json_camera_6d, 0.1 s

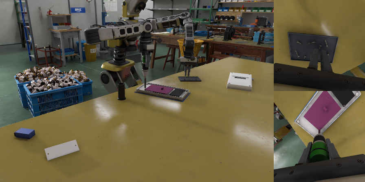R 50 -156 1278, 0 94 35, 47 31 -83, 37. L 356 -119 1562, 0 94 35, -99 -5 12, 9. Base. Camera 490, 0 -93 -36
{"right": {"position": [0.050, -0.156, 1.278], "rotation": [0.885, -0.167, 0.435, 0.465, 0.308, -0.830], "gripper": 0.037}, "left": {"position": [0.356, -0.119, 1.562], "rotation": [-0.129, 0.344, -0.930, -0.992, -0.049, 0.119], "gripper": 0.009}, "base": [0.000, 0.000, 0.000]}

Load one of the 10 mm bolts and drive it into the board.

{"right": {"position": [0.050, -0.156, 1.278], "rotation": [0.885, -0.168, 0.434, 0.466, 0.310, -0.829], "gripper": 0.027}, "left": {"position": [0.356, -0.119, 1.563], "rotation": [-0.129, 0.344, -0.930, -0.992, -0.049, 0.119], "gripper": 0.009}, "base": [0.000, 0.000, 0.000]}
